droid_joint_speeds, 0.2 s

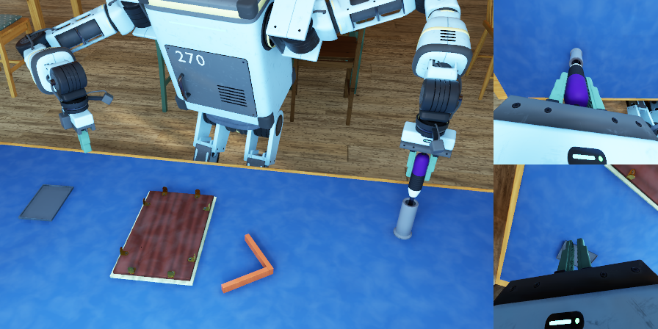R joints 78 52 -66 122 73 -98 95, 399 -230 157, 0 1 -100, 50 86 1, 8. L joints 60 122 -71 111 105 -59 -8, 208 628 201, -1 0 -100, 4 -100 0, 32. Torso joints 462. Base. Camera 1200 628 878, -74 -34 -59, -42 91 0

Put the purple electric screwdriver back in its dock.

[0.00, 0.00, 0.00, 0.00, 0.00, 0.00, 0.00, 0.92, -0.05, -0.11, -0.17, -0.01, -0.12, 0.22, 0.06, 1.00, 0.000, 0.000, 0.000, 0.00]
